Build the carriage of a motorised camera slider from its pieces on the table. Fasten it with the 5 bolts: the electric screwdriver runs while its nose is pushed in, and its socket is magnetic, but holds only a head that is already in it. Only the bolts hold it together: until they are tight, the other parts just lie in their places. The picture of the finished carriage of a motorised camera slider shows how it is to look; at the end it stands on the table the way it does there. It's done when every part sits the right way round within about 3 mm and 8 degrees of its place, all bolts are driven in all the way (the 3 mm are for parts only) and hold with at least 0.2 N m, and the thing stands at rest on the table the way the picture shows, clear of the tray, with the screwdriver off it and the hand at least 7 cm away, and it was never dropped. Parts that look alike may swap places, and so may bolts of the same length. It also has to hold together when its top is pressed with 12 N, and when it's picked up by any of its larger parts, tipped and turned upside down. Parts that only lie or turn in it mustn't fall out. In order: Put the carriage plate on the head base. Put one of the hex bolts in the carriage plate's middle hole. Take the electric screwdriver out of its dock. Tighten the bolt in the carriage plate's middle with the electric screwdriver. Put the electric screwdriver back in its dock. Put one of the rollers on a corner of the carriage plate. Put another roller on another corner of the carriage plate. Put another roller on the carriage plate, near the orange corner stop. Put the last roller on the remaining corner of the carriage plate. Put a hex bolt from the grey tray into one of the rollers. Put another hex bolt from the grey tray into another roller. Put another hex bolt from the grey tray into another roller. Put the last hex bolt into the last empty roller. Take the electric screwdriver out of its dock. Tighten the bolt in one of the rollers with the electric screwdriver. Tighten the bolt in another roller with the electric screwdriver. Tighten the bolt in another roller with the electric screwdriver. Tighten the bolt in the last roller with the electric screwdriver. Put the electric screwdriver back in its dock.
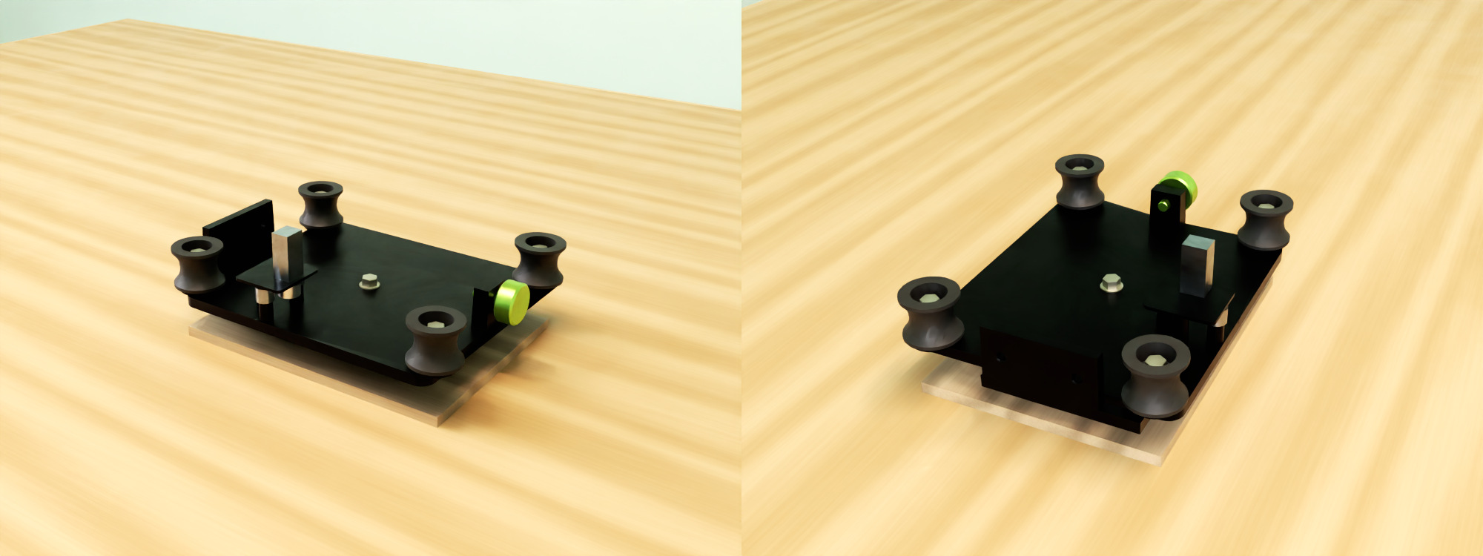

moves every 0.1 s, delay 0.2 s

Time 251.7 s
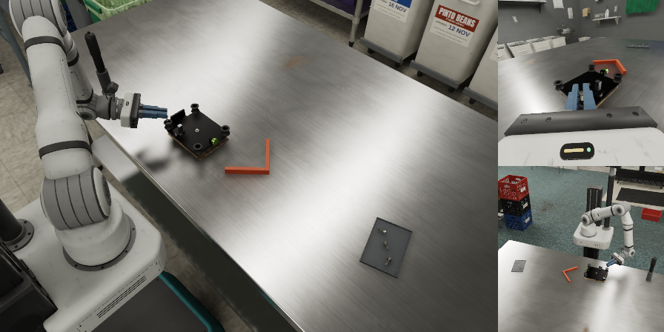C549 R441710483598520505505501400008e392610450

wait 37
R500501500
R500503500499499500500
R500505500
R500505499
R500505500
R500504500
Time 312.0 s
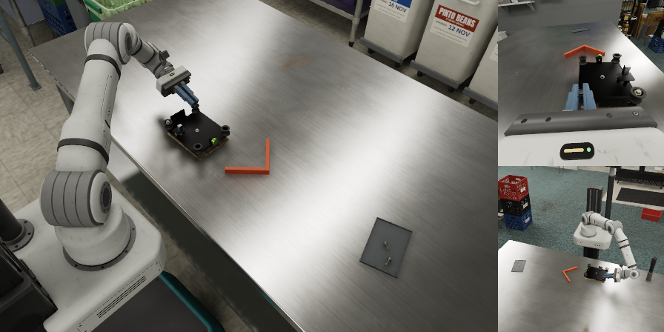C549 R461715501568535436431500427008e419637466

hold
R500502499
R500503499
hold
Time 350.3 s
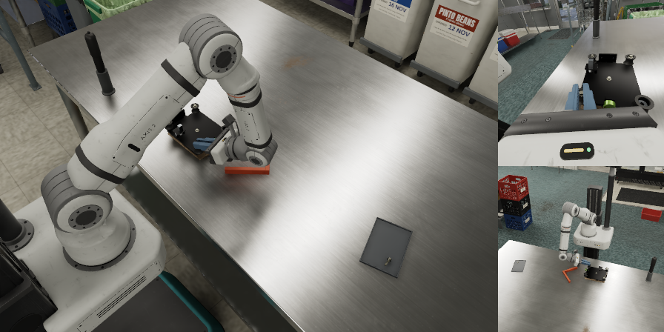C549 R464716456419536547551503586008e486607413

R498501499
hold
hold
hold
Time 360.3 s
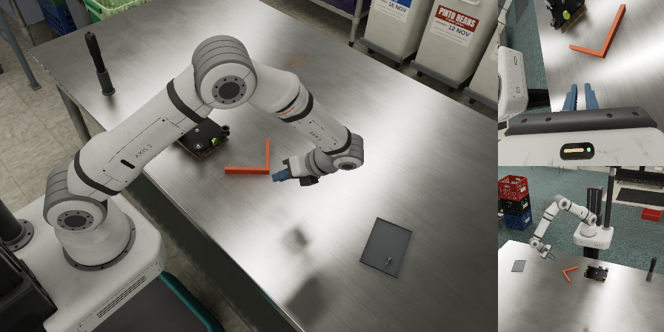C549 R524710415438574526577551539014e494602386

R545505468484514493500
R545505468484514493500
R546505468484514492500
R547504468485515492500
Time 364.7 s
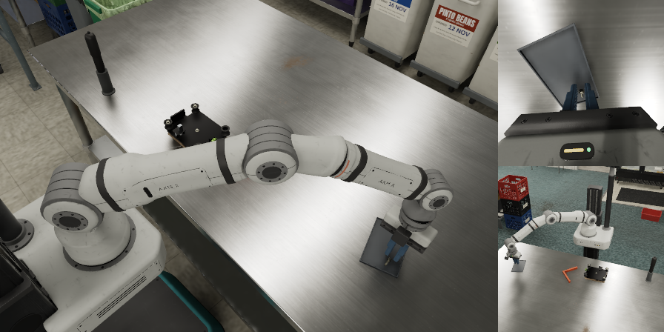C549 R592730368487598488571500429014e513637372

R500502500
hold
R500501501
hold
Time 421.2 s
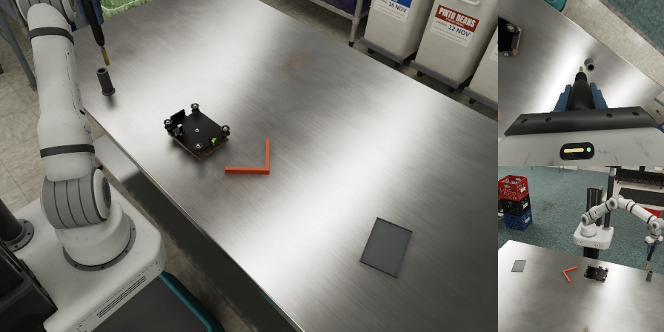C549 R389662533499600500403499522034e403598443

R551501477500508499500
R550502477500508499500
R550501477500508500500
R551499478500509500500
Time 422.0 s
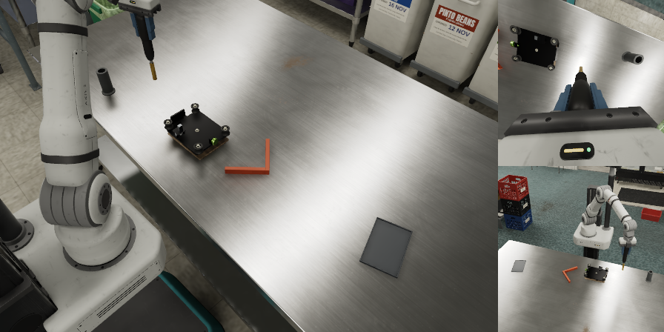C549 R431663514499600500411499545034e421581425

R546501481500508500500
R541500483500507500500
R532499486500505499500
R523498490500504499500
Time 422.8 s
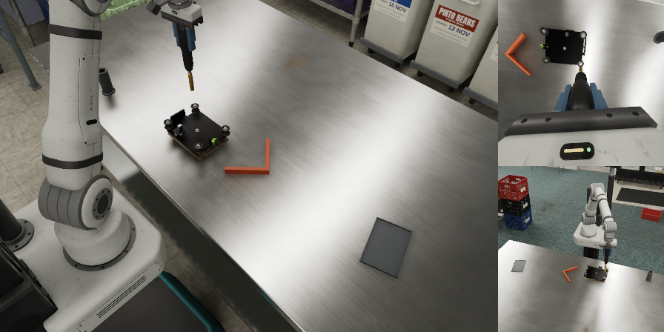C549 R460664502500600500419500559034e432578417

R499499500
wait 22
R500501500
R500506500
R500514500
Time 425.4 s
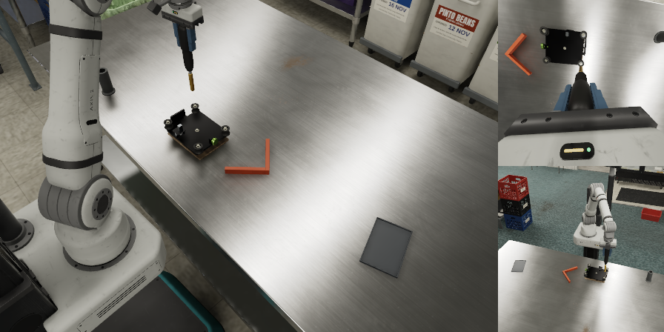C549 R460664502500600500419500559034e432578417

R500521500
R500523500
R500521500
R500516500
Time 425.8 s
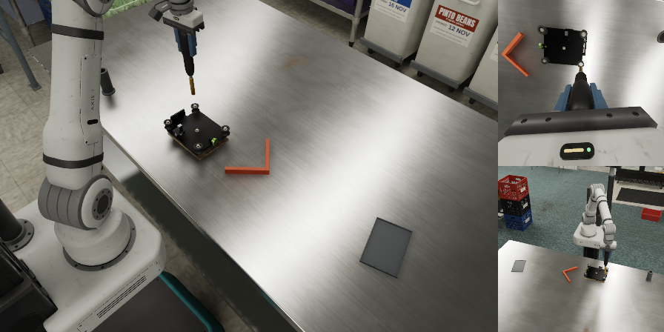C549 R460671502500600500420500559034e433579420

R500511500
R500507500
R499503500
hold
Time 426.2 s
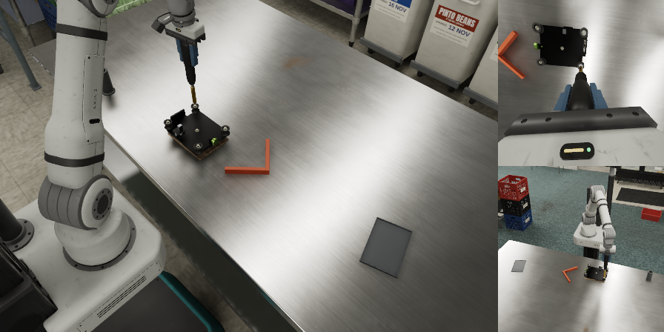C549 R460678502500600500420500559034e434580421

R499499499
R500499499
hold
hold
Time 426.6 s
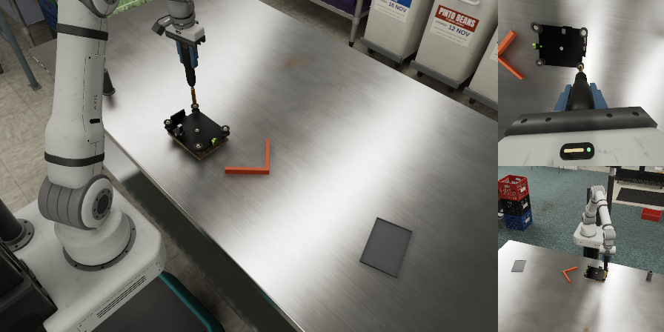C549 R460679502500600500420500559034e434581422

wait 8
R500499499
R500501499
R500503499
R500504500
R500504500
R499506500
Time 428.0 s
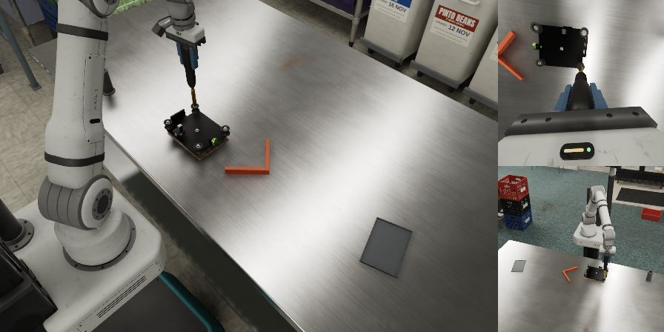C549 R460680502500600500420500559034e434581422

hold
hold
hold
hold
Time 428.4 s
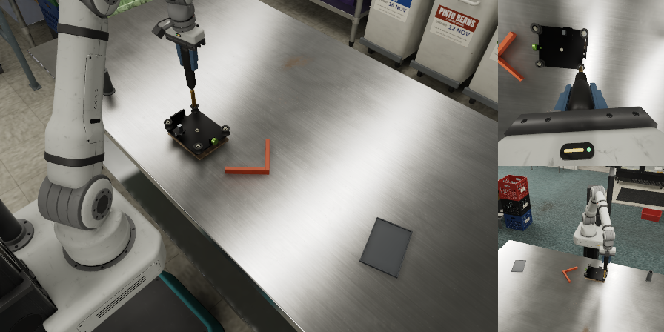C549 R460681502500600500419500559034e434581423

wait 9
R500503500
R499503499
R498503498
R497502497
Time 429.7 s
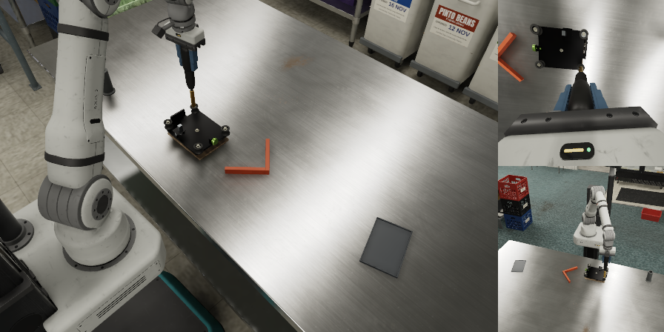C549 R459681501499600500420500559034e434581423

R496502497500500500500
R496502496
R497503496499500501500
hold
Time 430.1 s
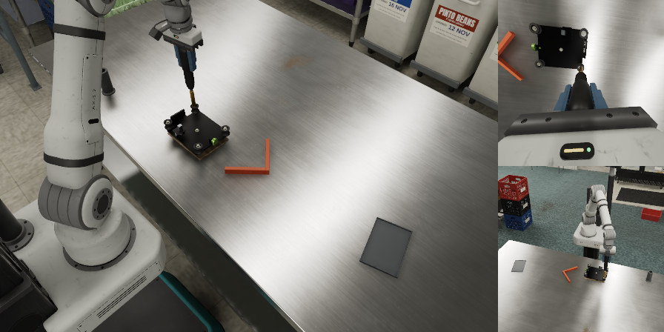C549 R459681501502600502420501559034e433580421

R499502498
R500502500
R501502501
R502501500
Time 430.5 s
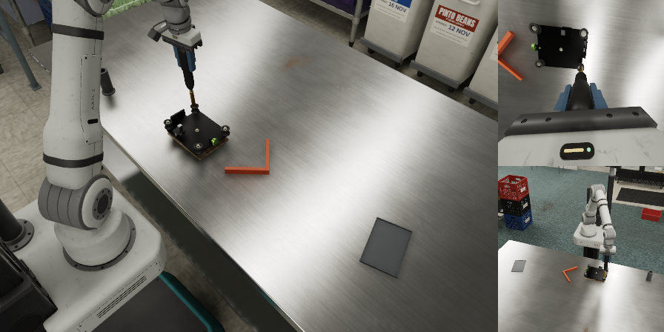C549 R458681501503600503419500559034e432579420

R502501501
R503501501
R502501501
R502500501
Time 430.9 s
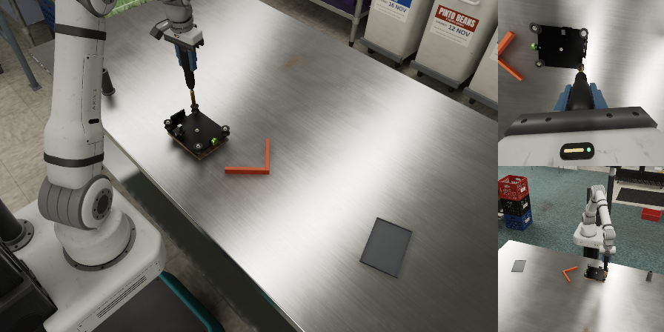C549 R460681501501600501420500559034e433580421

R501500501
R501500502
hold
hold
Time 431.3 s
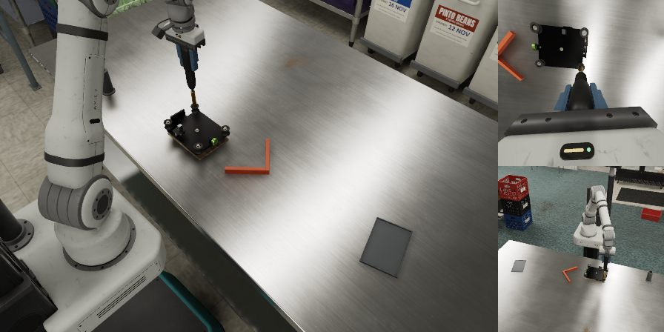C549 R460681502500600501420500559034e434581422

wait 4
R500500500
R500501499
R499502499
R499503499
hold
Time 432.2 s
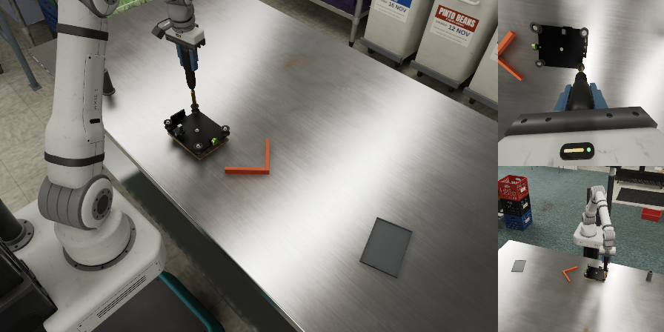C549 R460681502501600501420500559034e434581422

hold
R499502500
hold
hold
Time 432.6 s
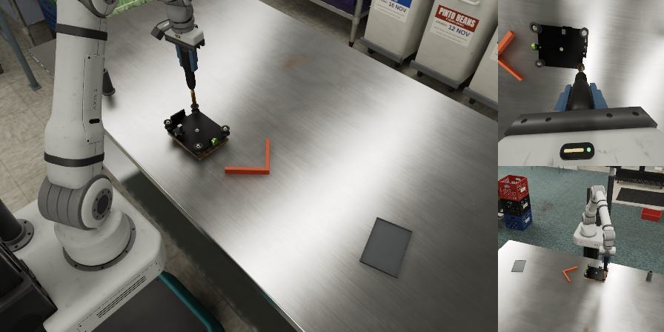C549 R460681501501600501420500559034e433581422

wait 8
R500503500
hold
R500504500
R500504500
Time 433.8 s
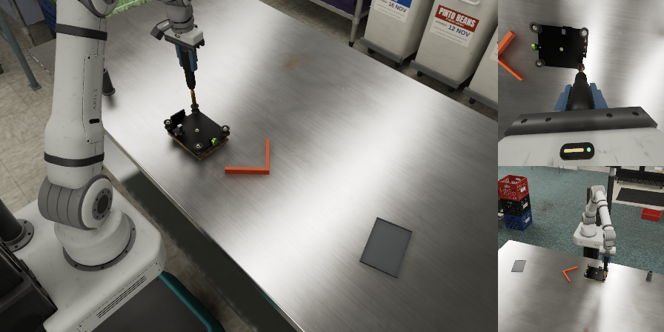C549 R460681501501600501420500559034e433581422

R500504500
R500504500
R500505500
hold
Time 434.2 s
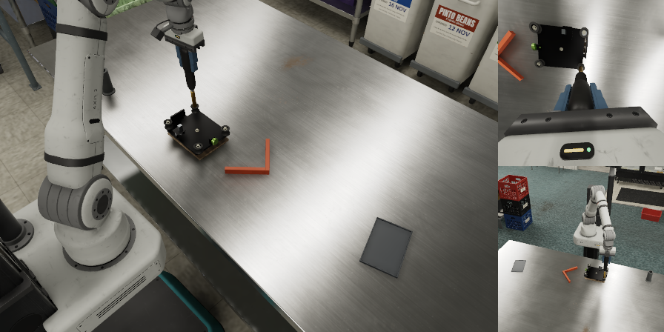C549 R460682501501600501420500559034e434581422

hold
hold
R500504500
hold
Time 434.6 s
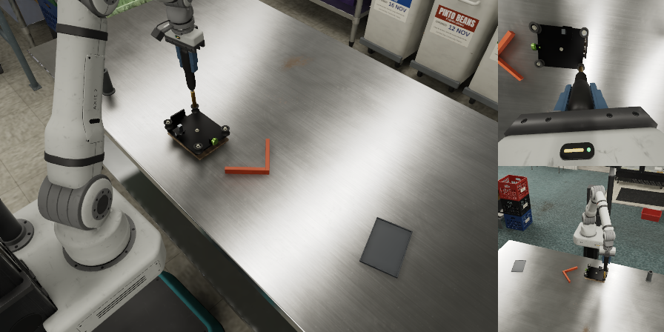C549 R460682501501600501420500559034e434581422

hold
hold
hold
hold
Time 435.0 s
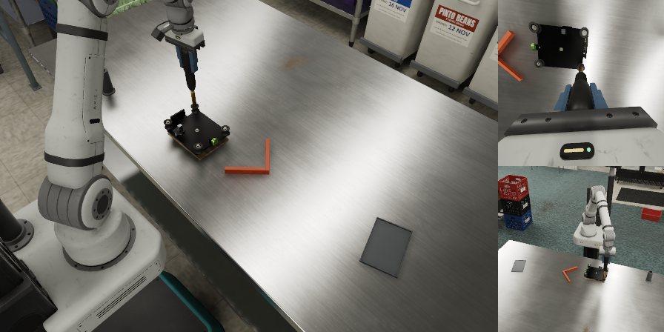C549 R460682501501600501420500559034e434581422

hold
hold
hold
hold
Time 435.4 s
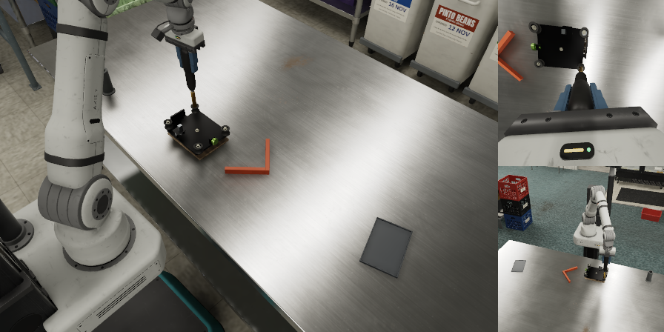C549 R460682501501600501420500559034e434581422

hold
R500504500
R500506500
R500508500
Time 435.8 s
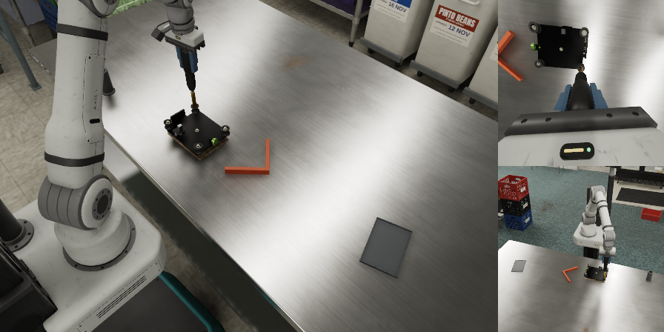C549 R460682501501600501420500559034e434581422

R500508500
R500508500
R500509500
hold
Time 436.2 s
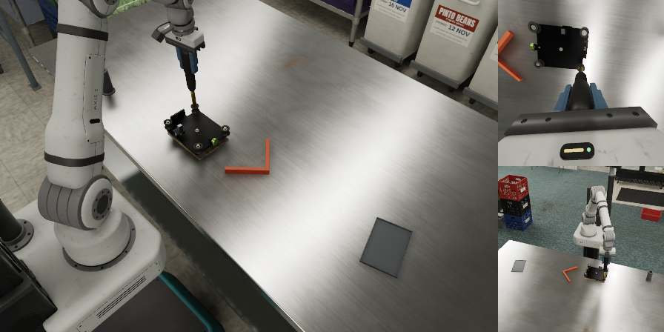C549 R460683501501600501420500559034e434581423

R500509500
R500510500
hold
hold
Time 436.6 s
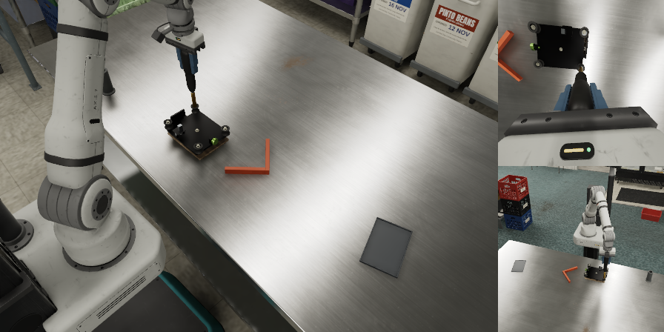C549 R460683501501600501420500559034e434581423

hold
R500510500
hold
hold
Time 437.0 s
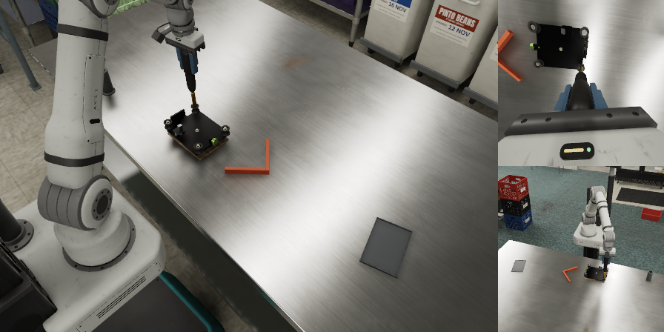C549 R460684501501600501419500559034e434581423

hold
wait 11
R499508500500499500500
R499505500500496500500
R499484500500496500500
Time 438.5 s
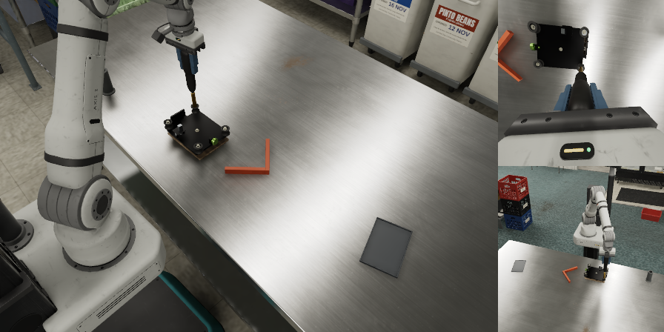C549 R460684501501600501419500559034e434581423

R498453500
R497448499
R498469498
hold
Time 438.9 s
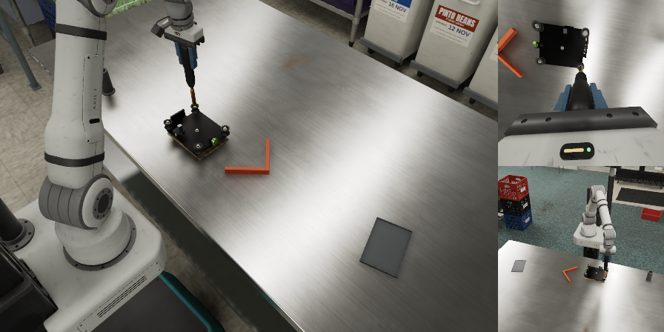C549 R459676502501600501417500556034e433579420

hold
hold
hold
hold
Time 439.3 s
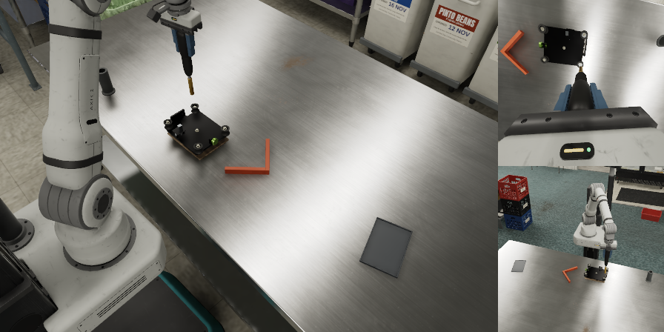C549 R459668501501600501417500556034e432578417

hold
hold
hold
hold
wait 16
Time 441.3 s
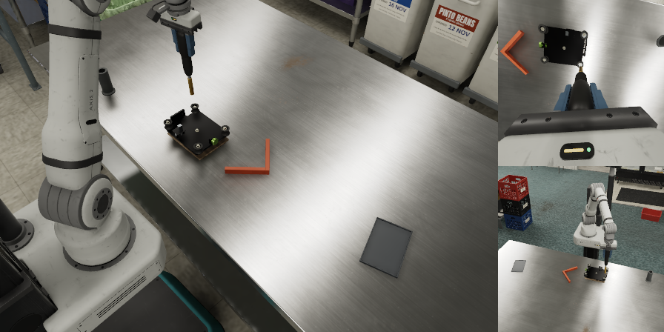C549 R459668501501600501417500556034e432578417

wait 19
R503498497500501500500
R510497491500503500500
R519496482500506500500
R528494472500510500500
R534493466499513501500
R537492463499513501500
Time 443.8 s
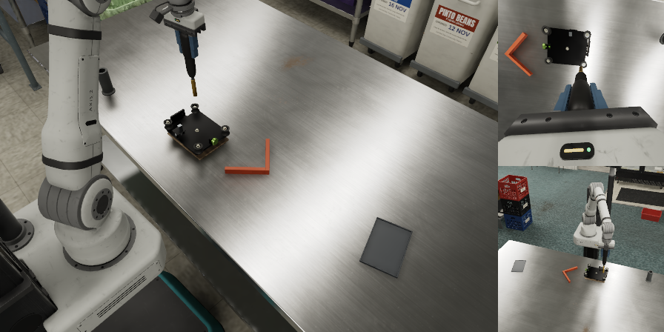C549 R464668496501600501421500561034e434575413

R536493465499513500500
R532494468499512500500
R526495475500510500500
R519497482500507500500
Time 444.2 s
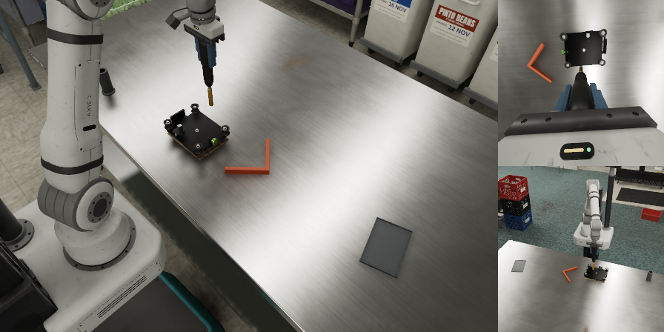C549 R477666483500600500432500574034e436573406

R511497489500504500500
R504498495
hold
R500499500
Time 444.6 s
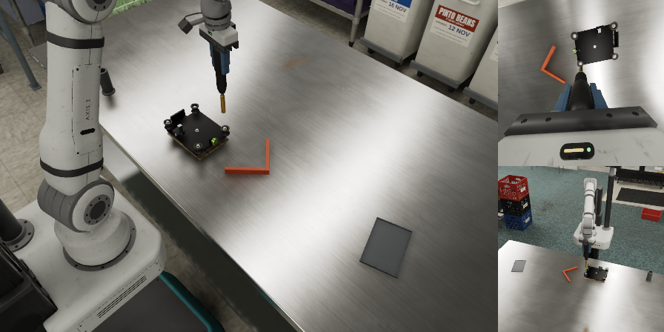C549 R486664474500600500441500581034e438572402

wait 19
R500500500
R500504500
R499510500
R499517499
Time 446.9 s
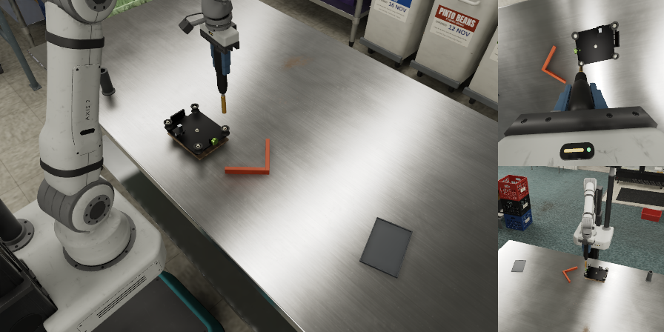C549 R486665474500600500441500581034e438572402

R500522499
R501522500
R500519500
R499513500
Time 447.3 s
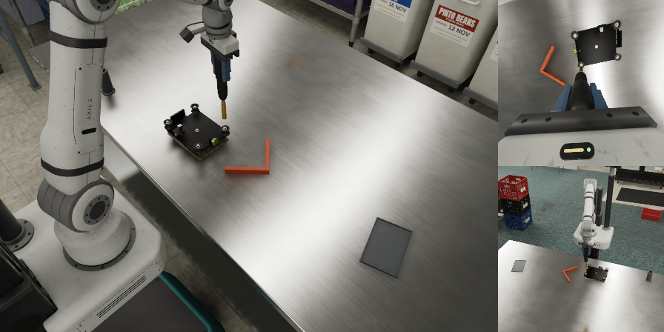C549 R486673474500600500441500581034e440573405

R499509499
R500504499
R500501500
R500499500
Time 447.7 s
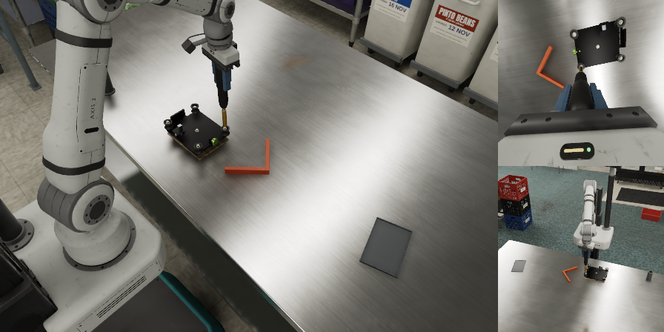C549 R486678474500600500441500581034e441574406

hold
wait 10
R500500500
R499501500
R499503500
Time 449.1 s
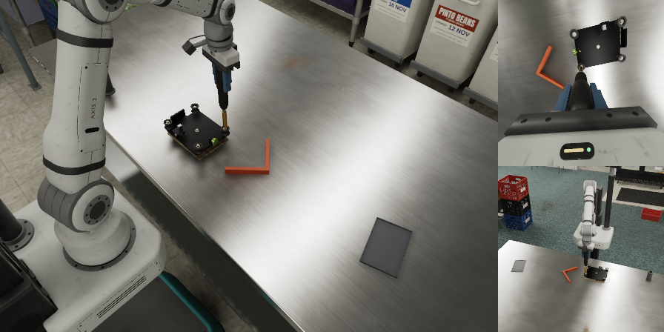C549 R486679474500600500441500581034e441574406

R499504500
R500505500
R501506499
hold
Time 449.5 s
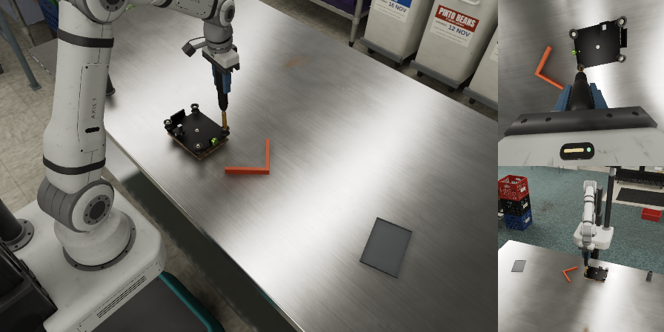C549 R486680475500600501441499581034e442575407

hold
hold
R500503500
hold
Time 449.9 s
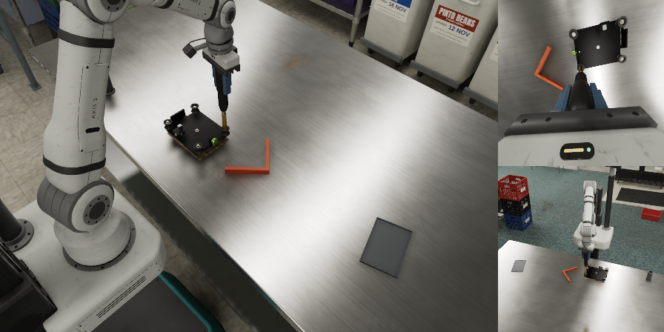C549 R486681474500600501441499581034e442575407

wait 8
R500503500
hold
R500504500
hold
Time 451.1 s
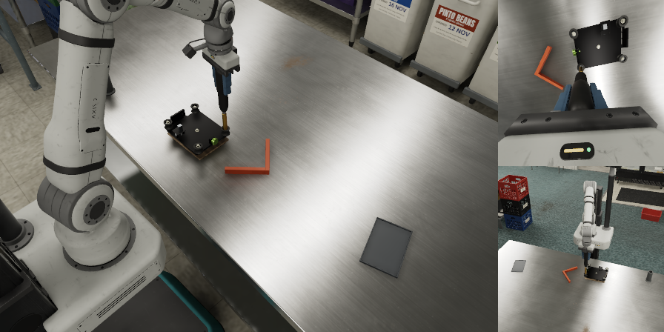C549 R486681474500600500441500581034e442575407

R500504499
hold
R500504500
R500504500
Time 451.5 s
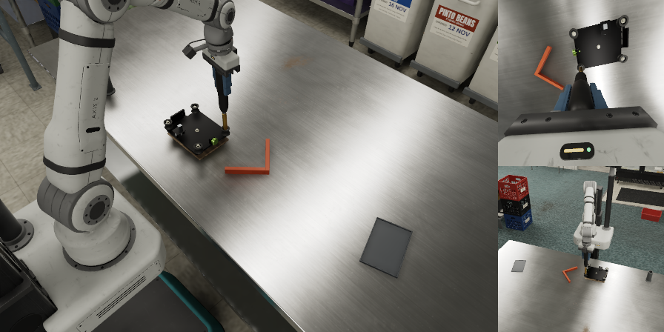C549 R486682474500600500441500581034e442575408

R500505500
hold
hold
hold
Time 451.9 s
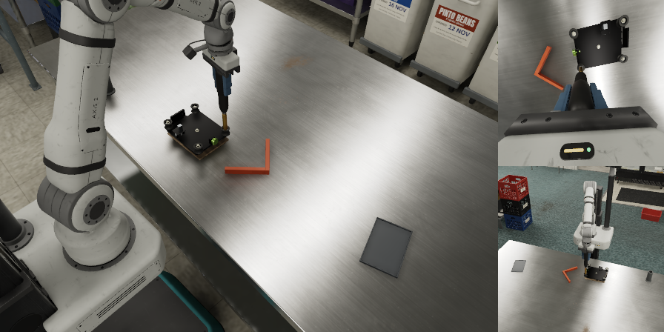C549 R486682474500600500441500581034e442575408

hold
hold
hold
hold
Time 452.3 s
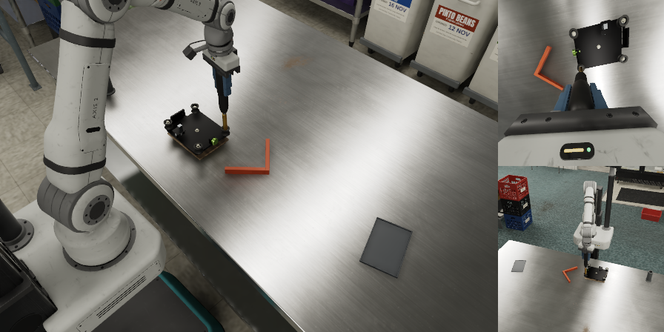C549 R486682474500600500441500581034e442575408

hold
hold
hold
hold
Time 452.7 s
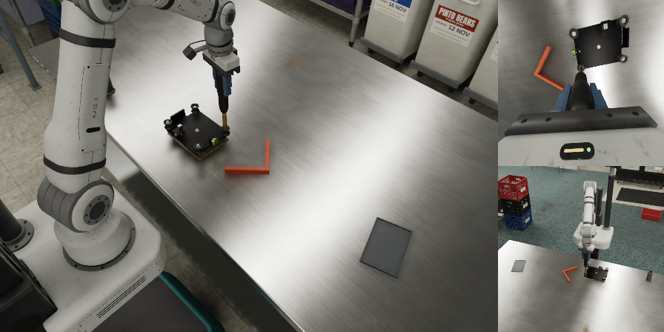C549 R486682474500600500441500581034e442575408

hold
R500505500
R500507500
R500508500
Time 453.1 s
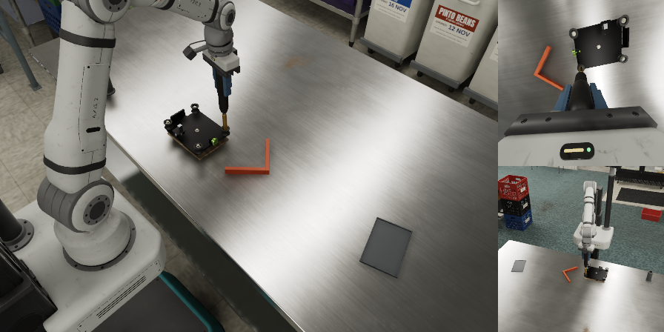C549 R486683474500600500441500581034e442575408

R500507500
R500508500
R500509500
hold
